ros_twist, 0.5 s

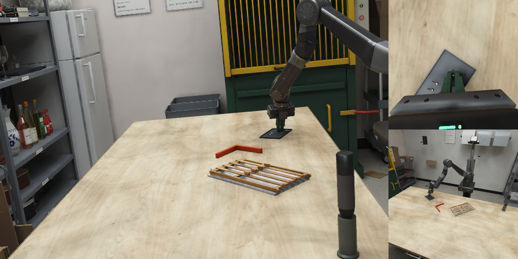R 470 -515 778, 7 -33 -94, -98 -21 0, 6. Base. Camera 612 1558 1312, 11 -97 -24, -99 -9 -11

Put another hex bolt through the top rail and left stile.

twist: {linear: {x: 0.012, y: 0.019, z: 0.076}, angular: {x: -0.04, y: 0.03, z: 0.08}}
gripper: {position: 0.004}
cmd_vel: {linear: {x: 0.000, y: 0.000}, angular: {z: 0.000}}
